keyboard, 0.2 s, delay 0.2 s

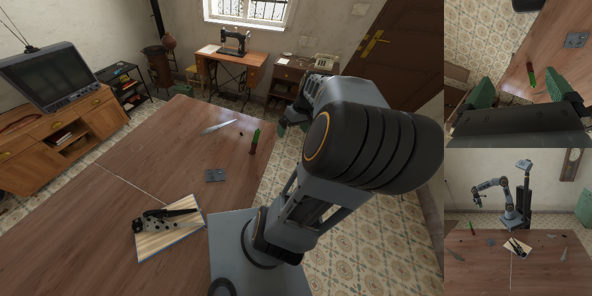R 279 417 420, 1 100 -2, -97 1 -24, 94. Base. Camera 780, 0 78 62, 100 0 0

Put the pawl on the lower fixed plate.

> a5 w1 B 29 2 7.0
